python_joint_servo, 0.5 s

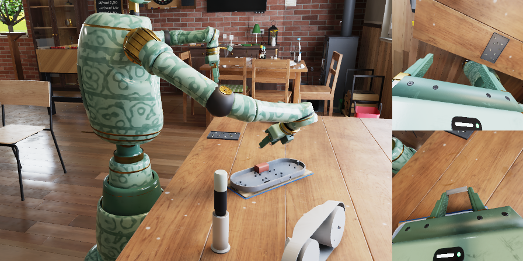R joints 54 43 -50 56 141 -109 -71, 499 -299 88, -19 69 -70, 96 27 1, 47. L joints 92 53 -83 110 115 -108 69, 488 249 248, 15 0 -99, -37 -93 -5, 110. Torso joints 332. Base. Camera -81 -1358 542, 26 91 -32, 96 -28 -2
right.servo_j([0.951, 0.756, -0.878, 0.978, 2.462, -1.909, -1.235])
right.gripper.move(0.047)
left.servo_j([1.604, 0.927, -1.446, 1.923, 2.016, -1.888, 1.206])
left.gripper.move(0.110)
torso.move(0.332)
base.move(0.000, 0.000, 0.000)

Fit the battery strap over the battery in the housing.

right.servo_j([0.953, 0.753, -0.879, 0.974, 2.462, -1.910, -1.234])
right.gripper.move(0.040)
left.servo_j([1.602, 0.927, -1.446, 1.919, 2.015, -1.887, 1.201])
base.move(-0.039, -0.068, -0.003)
